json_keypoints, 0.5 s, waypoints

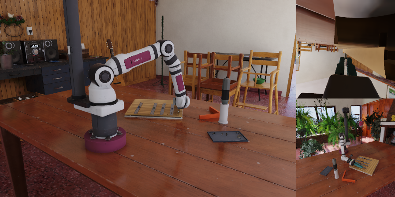R 560 -10 52, 78 56 -28, -58 82 1, 6. Camera -596 -710 457, 75 60 -28, 63 -78 -1
{"arm": {"points": [466.4, -77.2, 85.1, 567.8, -21.0, 51.6, 552.7, 0.4, 51.7]}}

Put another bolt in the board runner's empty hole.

{"arm": {"points": [466.4, -77.1, 77.9, 566.1, -18.5, 44.4, 554.4, -2.0, 44.5]}}
